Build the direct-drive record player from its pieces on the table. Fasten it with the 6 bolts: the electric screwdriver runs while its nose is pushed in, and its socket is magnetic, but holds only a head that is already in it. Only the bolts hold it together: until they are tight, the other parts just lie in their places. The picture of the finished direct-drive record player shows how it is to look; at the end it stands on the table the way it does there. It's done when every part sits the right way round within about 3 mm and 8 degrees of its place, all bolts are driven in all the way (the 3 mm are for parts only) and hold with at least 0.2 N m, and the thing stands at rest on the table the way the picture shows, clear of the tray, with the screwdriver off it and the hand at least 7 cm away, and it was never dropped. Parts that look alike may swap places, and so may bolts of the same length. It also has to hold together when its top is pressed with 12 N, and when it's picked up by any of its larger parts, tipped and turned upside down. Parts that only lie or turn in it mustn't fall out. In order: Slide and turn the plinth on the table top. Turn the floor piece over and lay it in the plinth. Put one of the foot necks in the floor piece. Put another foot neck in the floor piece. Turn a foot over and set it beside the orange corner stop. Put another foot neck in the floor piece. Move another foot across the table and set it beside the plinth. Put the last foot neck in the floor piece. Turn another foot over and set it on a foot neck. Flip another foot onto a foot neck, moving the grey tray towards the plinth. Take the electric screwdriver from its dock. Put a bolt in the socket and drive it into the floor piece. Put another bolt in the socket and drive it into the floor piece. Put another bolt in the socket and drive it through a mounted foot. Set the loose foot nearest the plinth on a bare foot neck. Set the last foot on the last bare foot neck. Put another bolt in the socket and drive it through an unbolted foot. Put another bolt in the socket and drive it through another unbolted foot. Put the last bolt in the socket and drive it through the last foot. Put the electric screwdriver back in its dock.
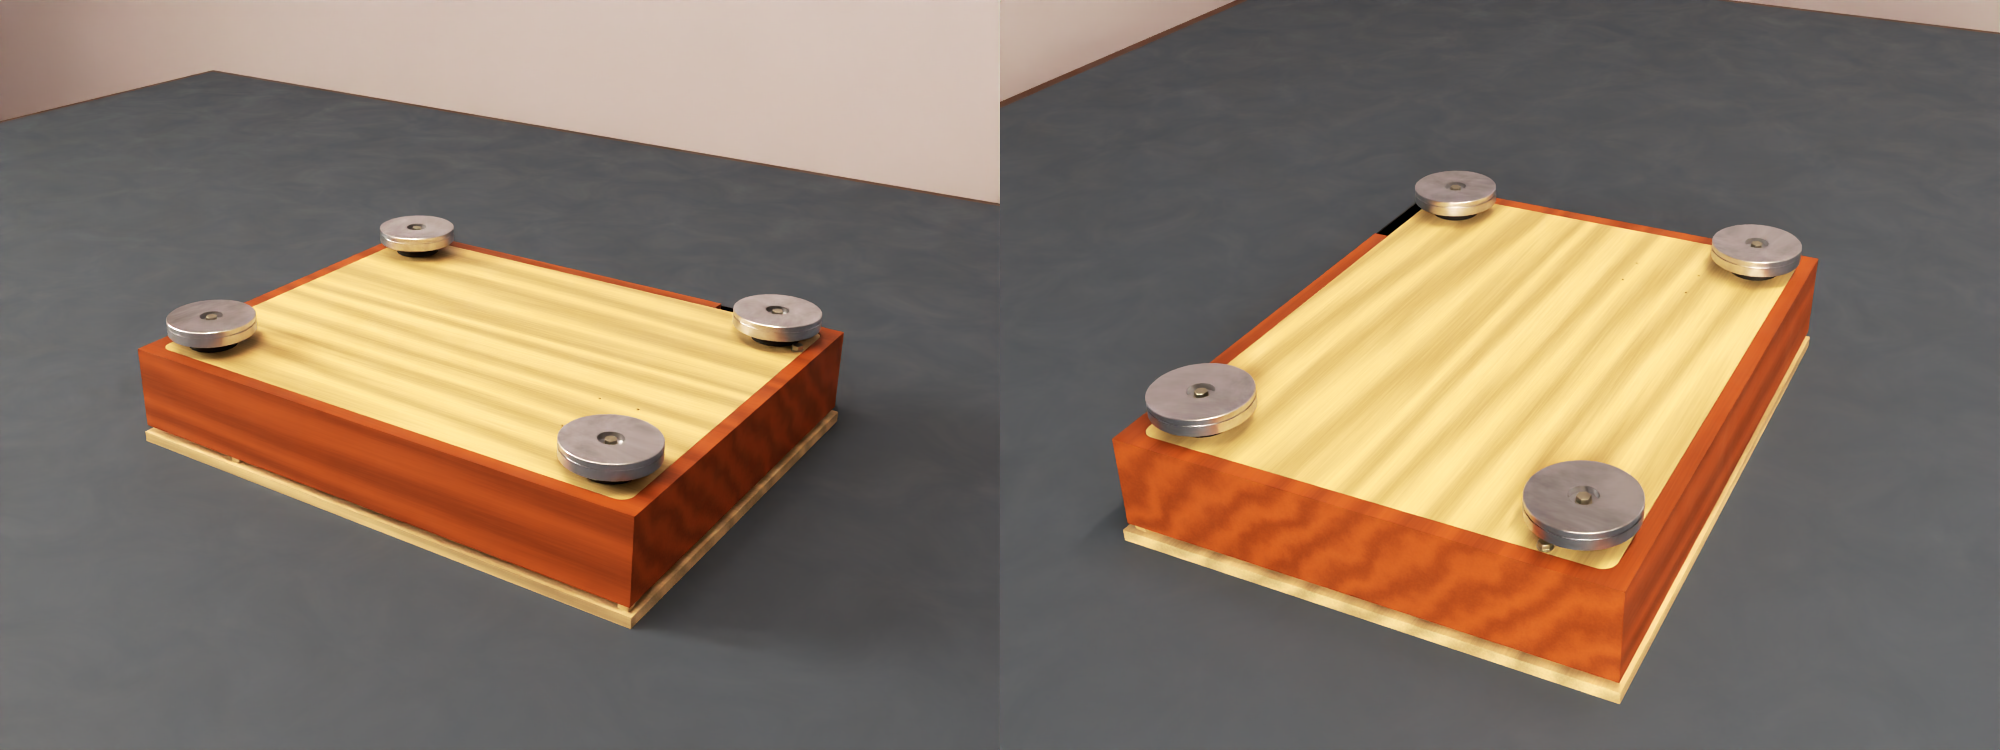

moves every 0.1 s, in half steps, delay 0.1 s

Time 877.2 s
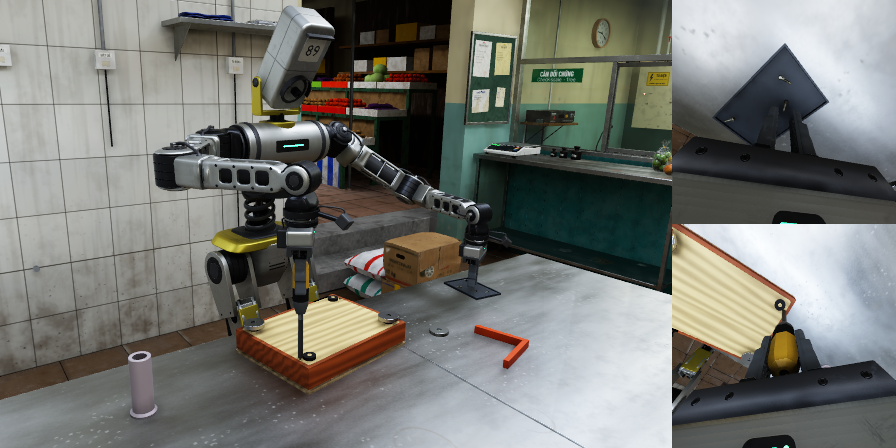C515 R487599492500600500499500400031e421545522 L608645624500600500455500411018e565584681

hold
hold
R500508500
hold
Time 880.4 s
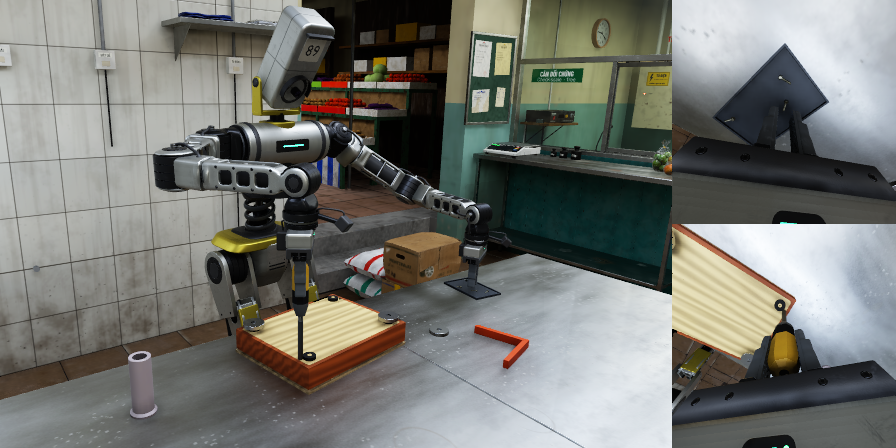C515 R487600492500600500499500400031e421545522 L608645624500600500455500411018e565584681

R498508501
hold
hold
hold
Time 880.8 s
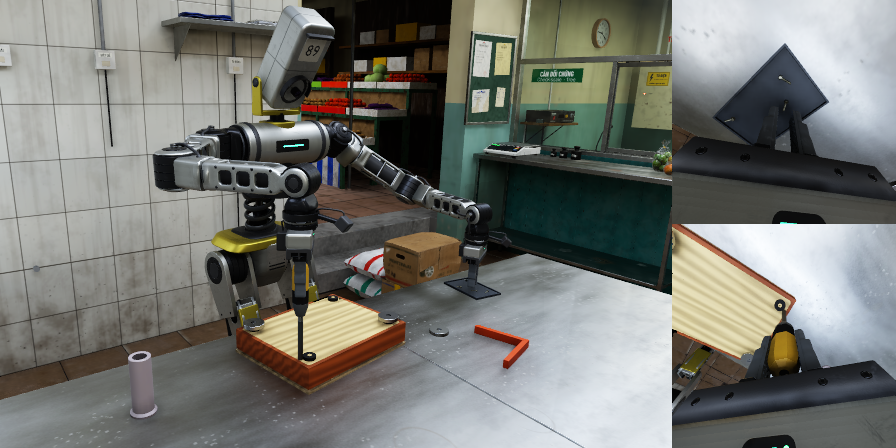C515 R487600492501600500499500400031e421545522 L608645624500600500455500411018e565584681

hold
hold
hold
hold
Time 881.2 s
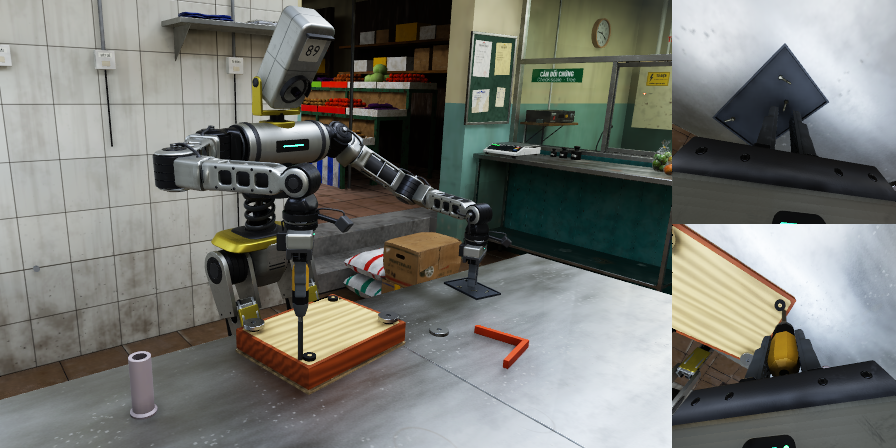C515 R487600492501600500499500400031e421545522 L608645624500600500455500411018e565584681

hold
hold
R500508500
R500510500
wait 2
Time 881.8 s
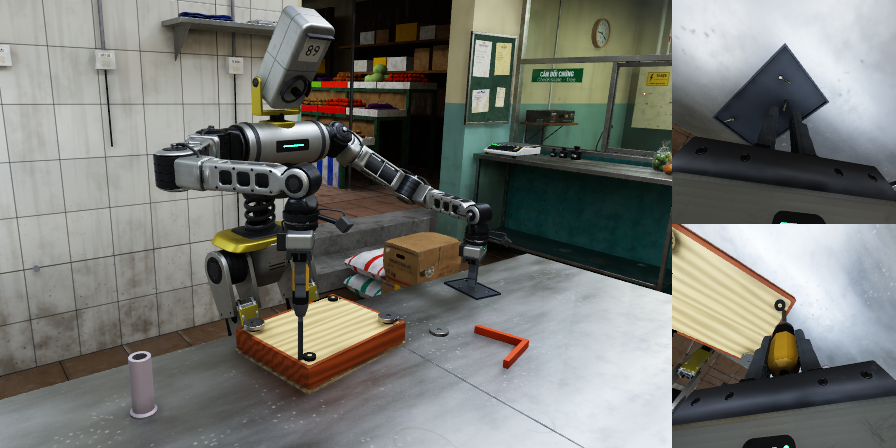C515 R487600492500600500499500400031e421546522 L608645624500600500455500411018e565584681

hold
hold
hold
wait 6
R498502501
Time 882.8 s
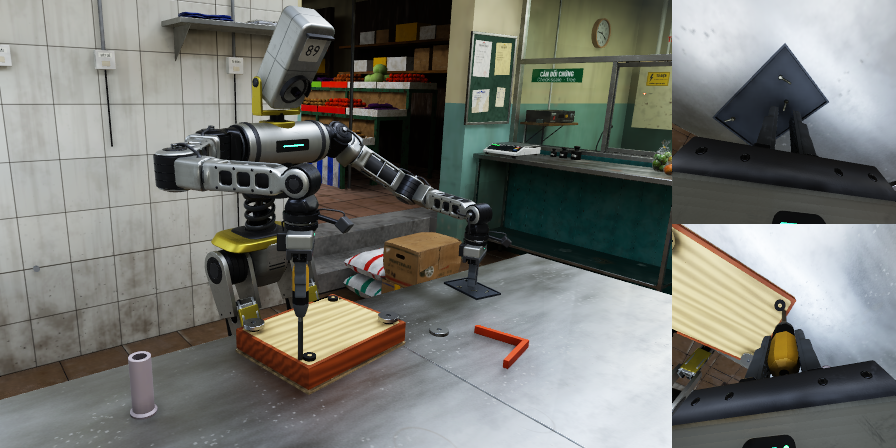C515 R487600492500600500499500400031e421546522 L608645624500600500455500411018e565584681

R498492501
R498480501
R498466501
R499454503
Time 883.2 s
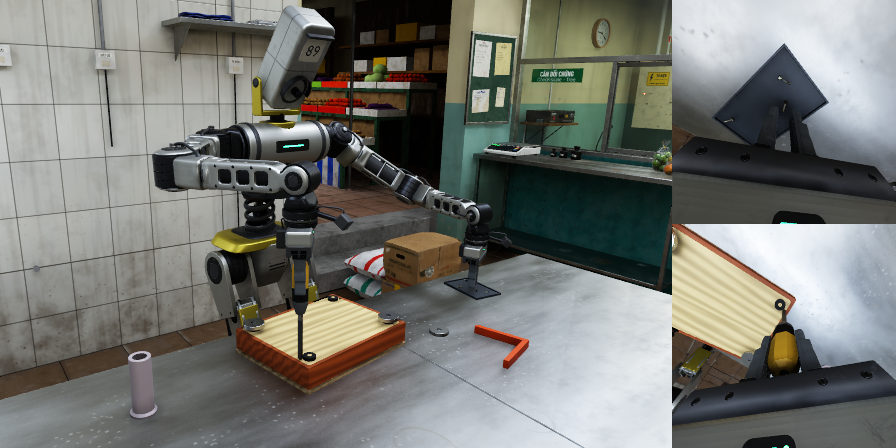C515 R486596492500600501499501400031e421544522 L608645624500600500455500411018e565584681

R503458501
R502470499
hold
hold
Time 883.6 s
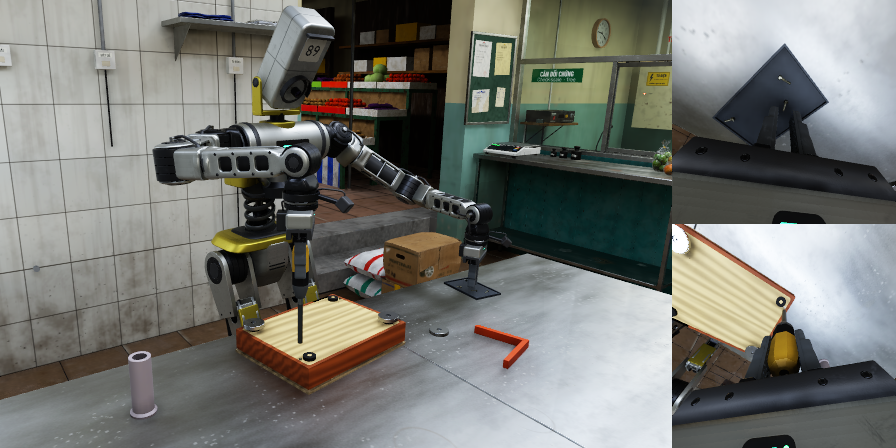C515 R487590492500600501499501400031e421542522 L608645624500600500455500411018e565584681

hold
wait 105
L500500500500500500494
L500508500
L502518499500504500500
